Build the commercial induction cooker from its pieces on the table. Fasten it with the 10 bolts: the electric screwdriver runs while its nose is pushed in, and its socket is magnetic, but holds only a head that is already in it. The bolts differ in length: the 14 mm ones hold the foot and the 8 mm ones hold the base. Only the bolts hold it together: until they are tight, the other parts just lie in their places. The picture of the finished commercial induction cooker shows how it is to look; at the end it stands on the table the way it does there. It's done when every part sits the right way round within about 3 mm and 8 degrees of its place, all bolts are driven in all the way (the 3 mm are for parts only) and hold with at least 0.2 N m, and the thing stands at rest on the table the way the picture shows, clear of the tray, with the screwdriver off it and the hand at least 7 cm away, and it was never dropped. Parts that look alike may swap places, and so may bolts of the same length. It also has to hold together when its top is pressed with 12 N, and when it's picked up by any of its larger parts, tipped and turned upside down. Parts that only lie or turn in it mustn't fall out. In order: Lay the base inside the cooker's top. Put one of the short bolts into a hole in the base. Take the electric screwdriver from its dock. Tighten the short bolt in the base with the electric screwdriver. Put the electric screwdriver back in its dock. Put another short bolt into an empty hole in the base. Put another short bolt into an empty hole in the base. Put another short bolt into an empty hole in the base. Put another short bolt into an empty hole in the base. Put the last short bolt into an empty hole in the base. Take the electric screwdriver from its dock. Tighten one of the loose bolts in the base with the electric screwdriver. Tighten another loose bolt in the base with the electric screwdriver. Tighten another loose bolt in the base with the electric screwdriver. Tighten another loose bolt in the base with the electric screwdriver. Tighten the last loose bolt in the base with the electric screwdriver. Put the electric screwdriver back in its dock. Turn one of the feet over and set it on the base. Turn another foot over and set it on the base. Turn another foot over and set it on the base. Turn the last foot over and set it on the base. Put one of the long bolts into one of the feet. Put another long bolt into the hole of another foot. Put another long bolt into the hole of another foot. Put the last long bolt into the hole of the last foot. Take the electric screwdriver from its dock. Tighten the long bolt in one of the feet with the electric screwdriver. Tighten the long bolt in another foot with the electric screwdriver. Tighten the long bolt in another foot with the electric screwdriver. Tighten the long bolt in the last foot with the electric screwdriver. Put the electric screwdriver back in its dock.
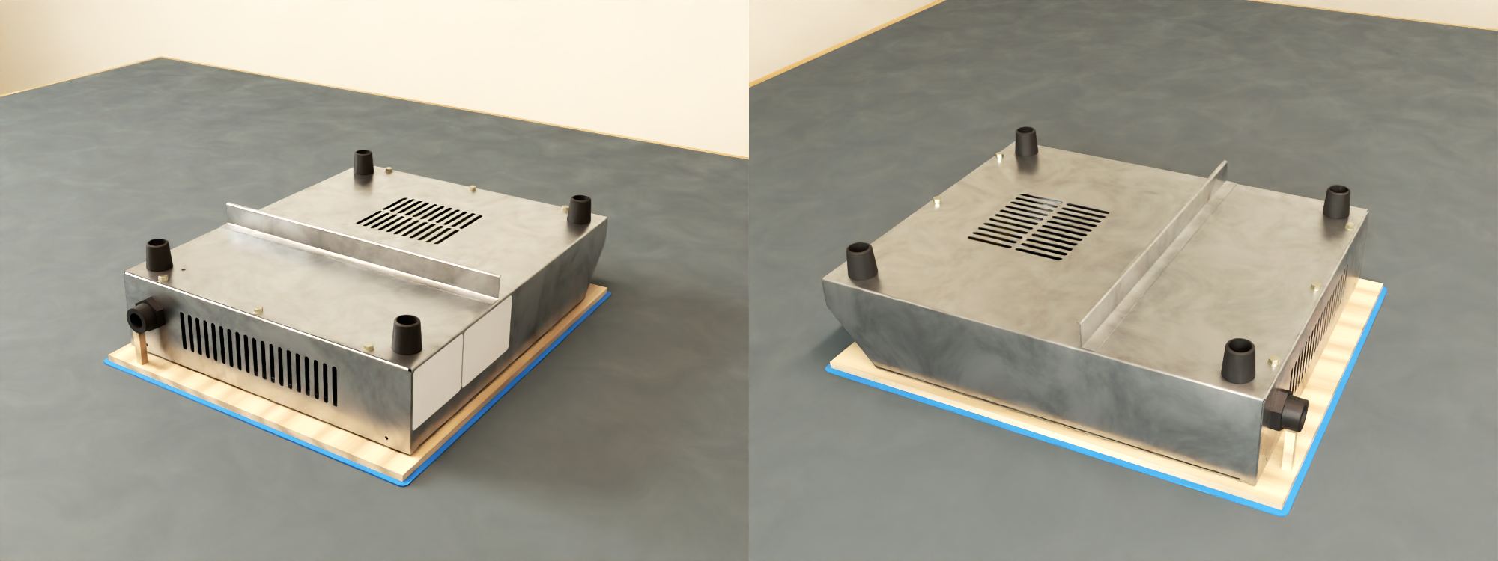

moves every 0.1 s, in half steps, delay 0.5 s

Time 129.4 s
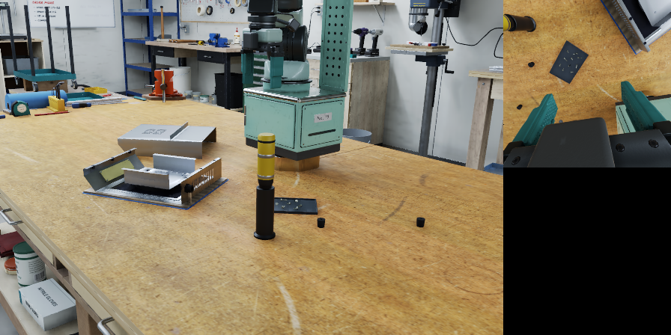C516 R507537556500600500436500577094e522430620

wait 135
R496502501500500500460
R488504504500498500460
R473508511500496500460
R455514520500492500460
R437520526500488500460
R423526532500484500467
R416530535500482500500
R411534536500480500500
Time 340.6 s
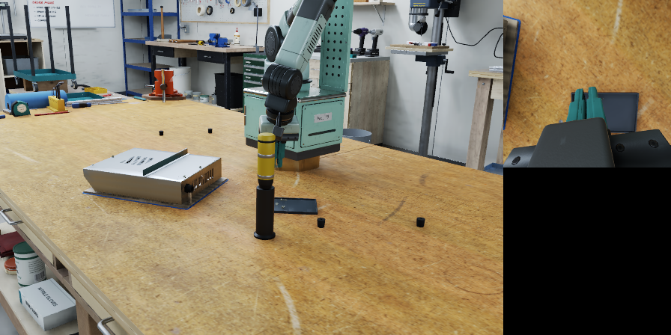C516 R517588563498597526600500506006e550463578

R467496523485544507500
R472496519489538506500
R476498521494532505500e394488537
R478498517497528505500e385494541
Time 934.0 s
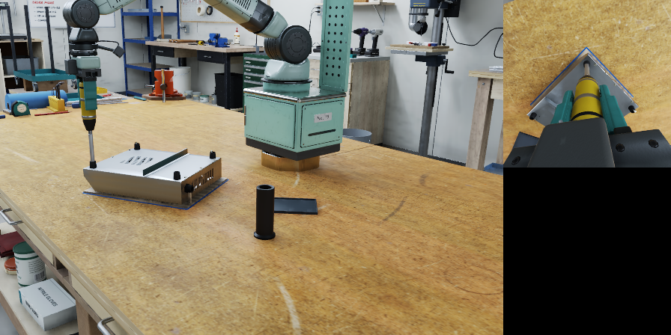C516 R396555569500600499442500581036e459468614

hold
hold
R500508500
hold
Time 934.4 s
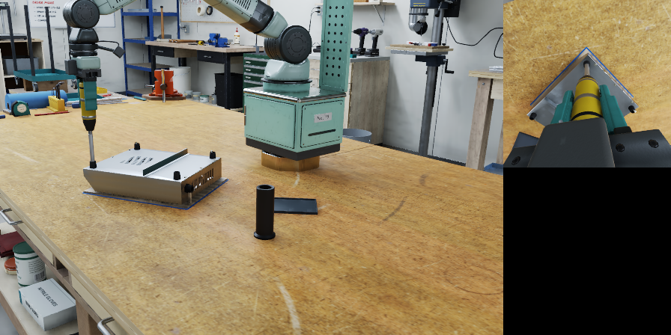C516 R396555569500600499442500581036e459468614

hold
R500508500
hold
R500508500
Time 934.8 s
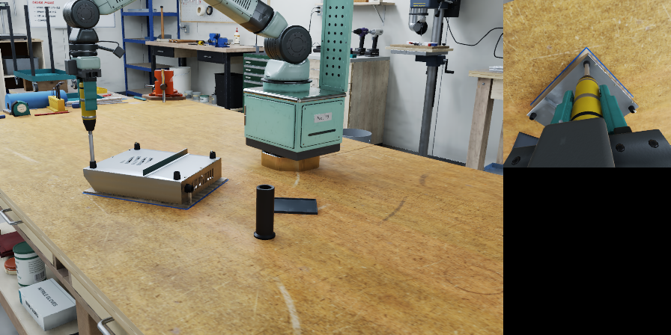C516 R396555569500600499442500581036e459468614

R500508500
hold
R500508500
hold
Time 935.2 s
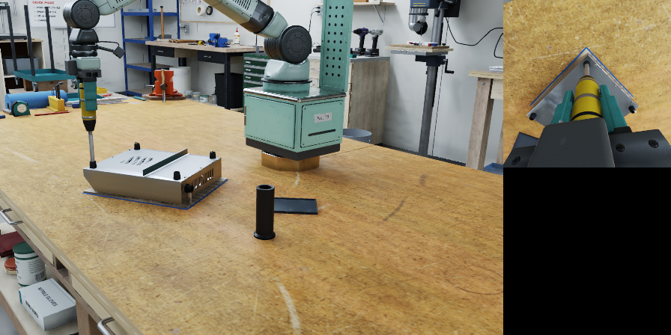C516 R396555569499600500442500581036e459468613

hold
hold
hold
hold
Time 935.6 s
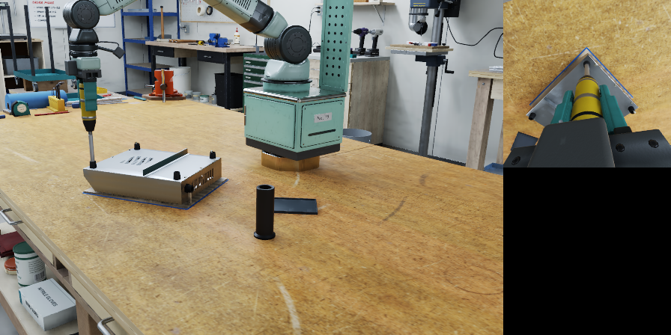C516 R396555569499600500441500581036e459468613

hold
hold
hold
hold
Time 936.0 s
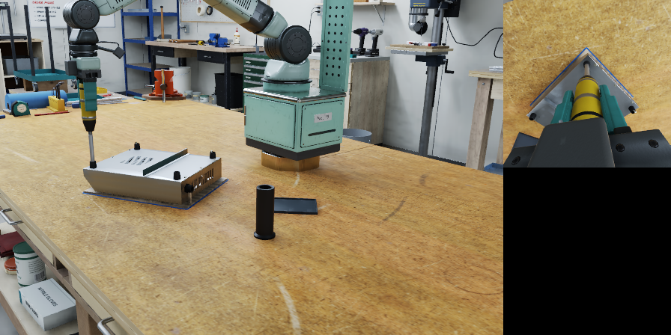C516 R396555569499600500441500581036e459468613

hold
hold
hold
hold
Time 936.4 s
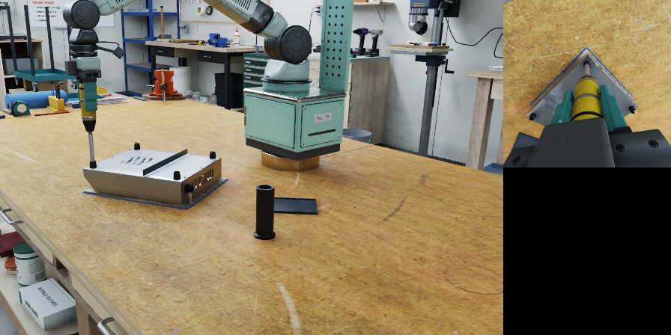C516 R396555569499600500441500581036e459468613

R500502500
R500496500
R500482500
R501468504
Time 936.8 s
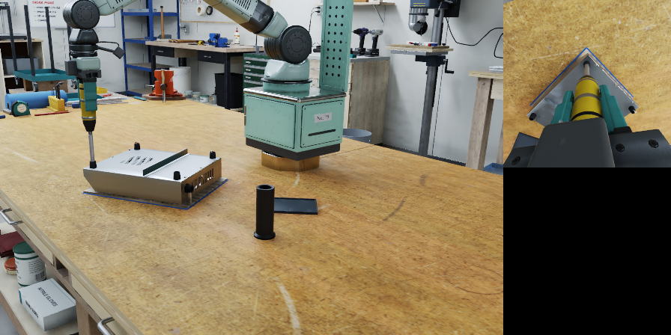C516 R396555569499600500441500581036e459468613

R502438522499500498500
R504422545498500497500
R511436570496500495500
R518460588495500494500
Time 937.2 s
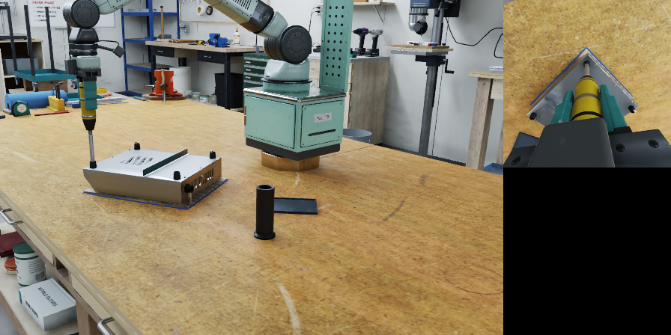C516 R396554569499600500441500581036e459468613

R519482599495500494500
R520494601495500494500
R520508601494500492500
R519516599494500492500
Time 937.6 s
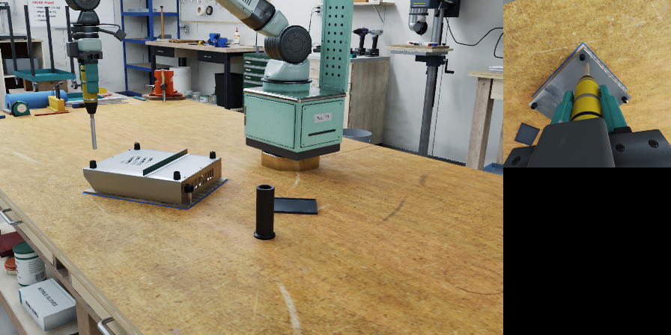C516 R397542575501600498442502581036e461462618

R520522594495500494500
R518524588496500495500
R515526575498500494500
R512522557498500494500
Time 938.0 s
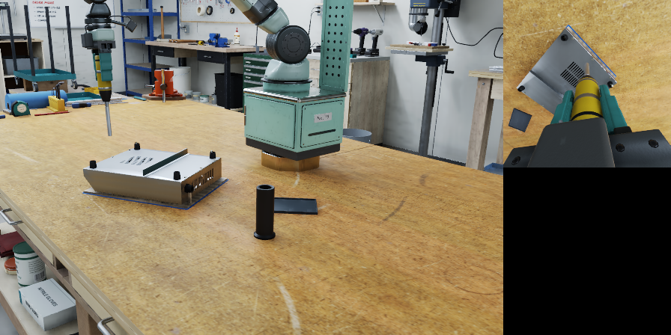C516 R401540595505600494442508581036e466452631

R507518535
R504514522
R503508508
hold
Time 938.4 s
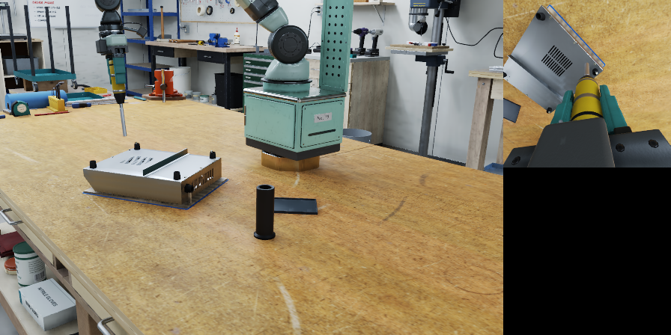C516 R405545615509599490442513581036e468448642

hold
hold
hold
hold
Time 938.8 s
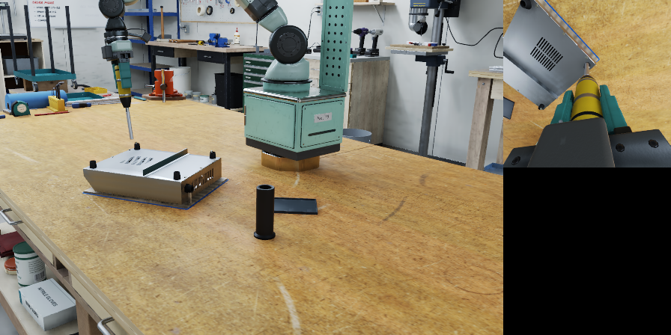C516 R406549621511599489442515580036e467448647

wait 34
R501498502
R505500503
R509502505
R509504505
R506504505
R505504503
R503504500
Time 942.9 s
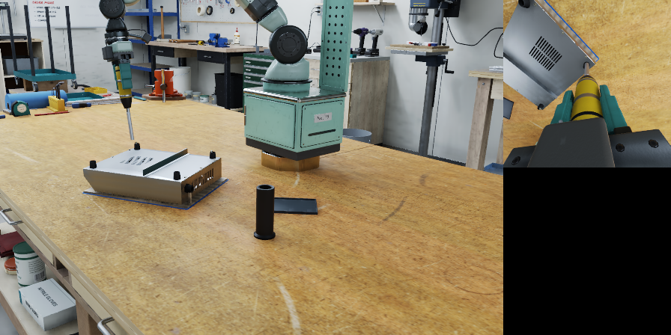C516 R407549622511599490442515580036e467448647

R502504499
hold
R500502500
hold
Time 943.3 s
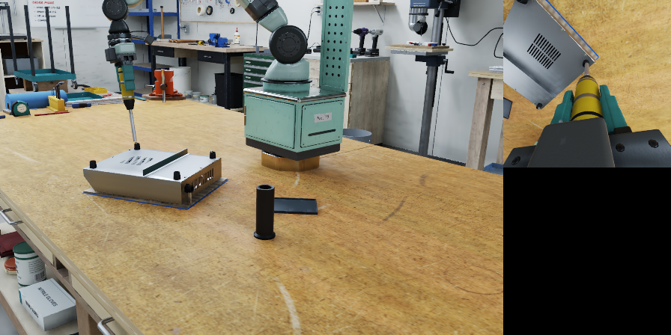C516 R408550623511599490443515580036e468448647

R498502501
R498504501
hold
R500504500
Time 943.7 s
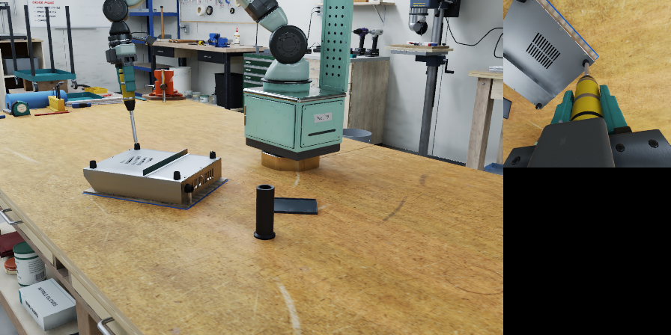C516 R409551623511599490442515580036e467448647

R500504500
R502504499
hold
R502506499
hold
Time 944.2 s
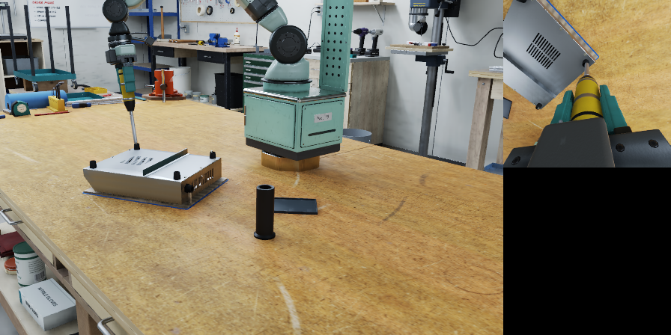C516 R409551623512599489443516580036e467448648

R502506499
R502506499
hold
hold
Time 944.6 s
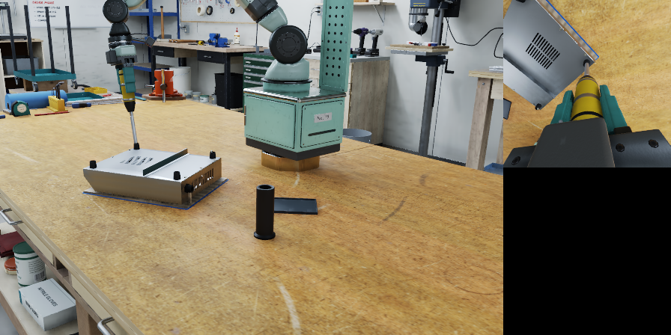C516 R409552623512599489443515580036e467448647

R503504500
R503504500500500500500
R501502502
R503502500
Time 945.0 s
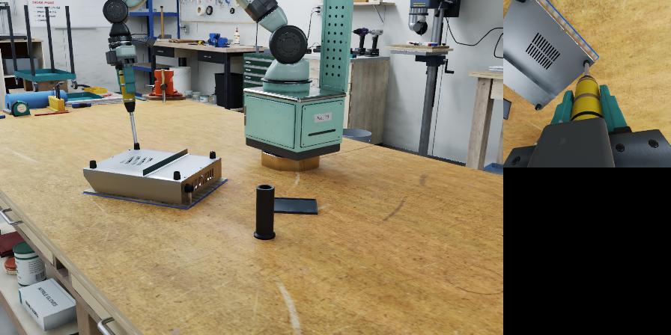C516 R409552622511599489442515580036e467448647

R502500499
hold
hold
hold
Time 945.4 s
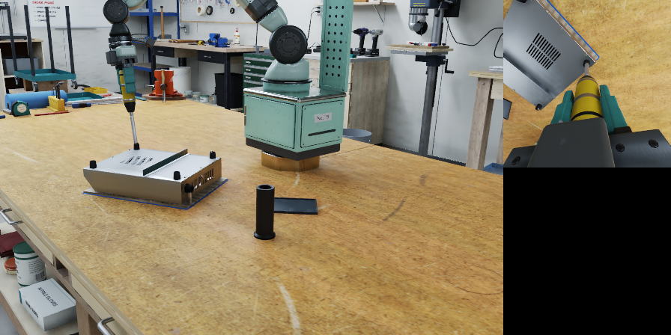C516 R409552622511599489442516580036e467448648

R503502500
hold
hold
hold
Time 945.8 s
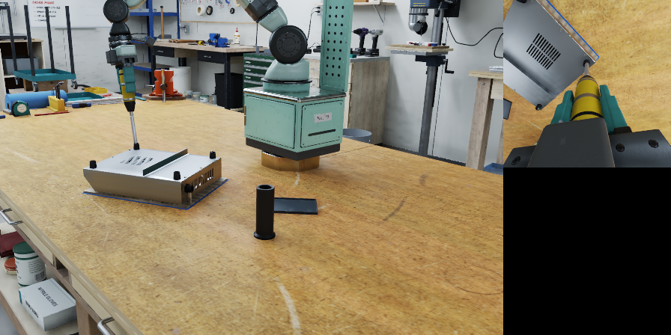C516 R409552622511599489442515580036e467448647

hold
R503500498
R503498495501500502500
R508498491505500503500
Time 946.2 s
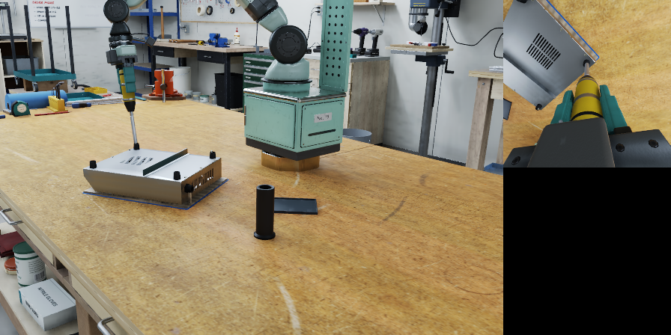C516 R409552622511599489442515580036e467448647

R513498487506500508500
R516498488507500509500
R517498486507500509500
R514498489509500508500
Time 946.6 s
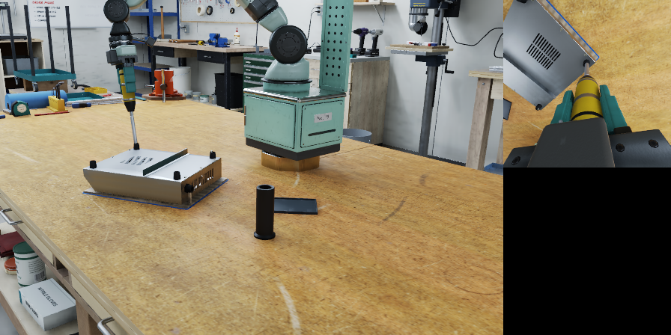C516 R409552622511599489442515580036e467448647

R513498487508500507500
R508498491504500505500
R506500495502500503500
R502502499
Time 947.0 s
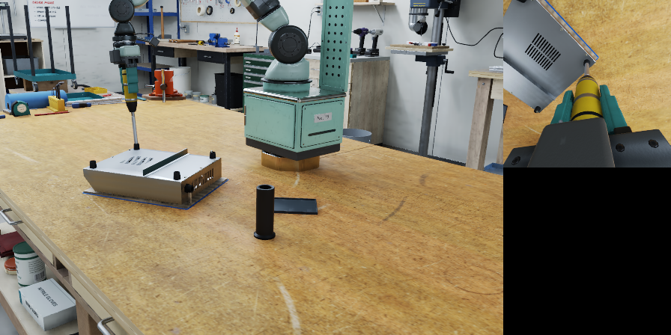C516 R411552620506600494442509581036e471445644

R500502500501500502500
hold
hold
hold
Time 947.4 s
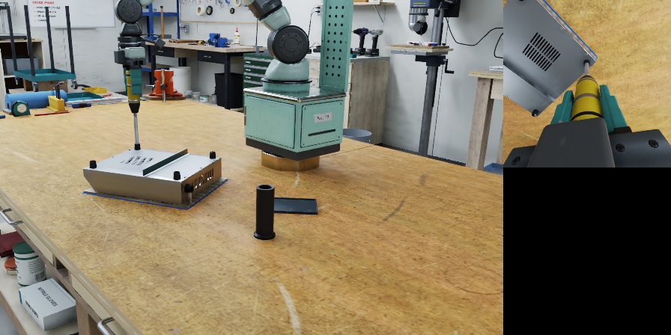C516 R414552618501600499442502581036e474443641

hold
hold
hold
hold
